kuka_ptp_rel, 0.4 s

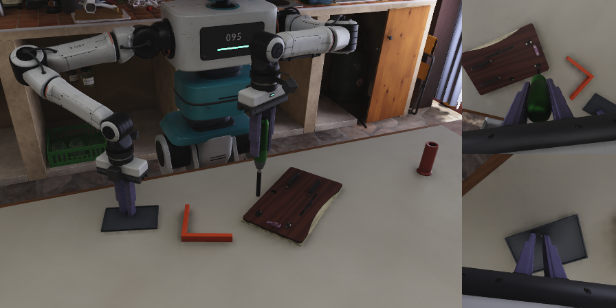R joints 11 87 -37 126 -108 71 -94, 299 -385 15, 0 -1 -100, 72 70 0, 15. L joints 99 -1 -87 73 -82 96 94, 457 -64 227, 0 0 -100, 34 -94 0, 32. Torso joints 338. Base. Camera 1269 -531 774, -77 37 -52, 42 91 2

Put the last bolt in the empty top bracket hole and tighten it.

R: PTP_REL {A1 0.12, A2 -0.10, A3 0.08, A4 -0.08, A5 0.14, A6 0.27, A7 -0.14}
R: GRIP(8.4)
L: GRIP(0.3)
